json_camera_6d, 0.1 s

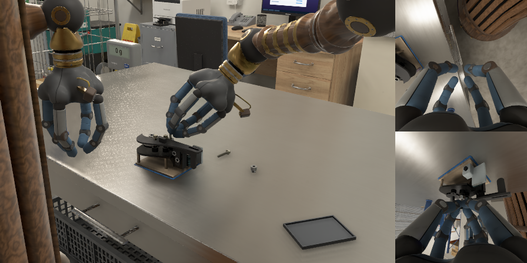R -53 -8 1065, -69 70 20, -37 -9 -93, 6, tips 0 -9 179, 11 2 180, 1 17 179, -17 -1 179. L -267 29 937, -1 93 37, -18 36 -91, 29, tips 0 24 179, 24 0 179, 0 -24 179, -23 1 179. Base. Camera 488, 1 -93 -37
{"right": {"position": [-0.053, -0.008, 1.065], "rotation": [0.630, 0.709, -0.318, -0.366, -0.090, -0.926], "gripper": 0.006, "thumb": [0.000, -0.009, 0.179], "index": [0.011, 0.002, 0.180], "middle": [0.001, 0.017, 0.179], "ring": [-0.017, -0.001, 0.179]}, "left": {"position": [-0.267, 0.029, 0.937], "rotation": [0.984, 0.077, -0.161, -0.178, 0.365, -0.914], "gripper": 0.029, "thumb": [0.000, 0.024, 0.179], "index": [0.024, 0.000, 0.179], "middle": [0.000, -0.024, 0.179], "ring": [-0.023, 0.001, 0.179]}, "base": [0.000, 0.000, 0.000]}

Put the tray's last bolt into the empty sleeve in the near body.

{"right": {"position": [-0.053, -0.006, 1.065], "rotation": [0.630, 0.708, -0.318, -0.367, -0.089, -0.926], "gripper": 0.000, "thumb": [0.000, -0.005, 0.178], "index": [0.005, 0.000, 0.177], "middle": [0.000, 0.014, 0.177], "ring": [-0.013, 0.000, 0.177]}, "left": {"position": [-0.267, 0.029, 0.937], "rotation": [0.984, 0.077, -0.161, -0.178, 0.365, -0.914], "gripper": 0.028, "thumb": [0.000, 0.024, 0.179], "index": [0.024, 0.000, 0.179], "middle": [0.000, -0.024, 0.179], "ring": [-0.024, 0.000, 0.179]}, "base": [0.000, 0.000, 0.000]}
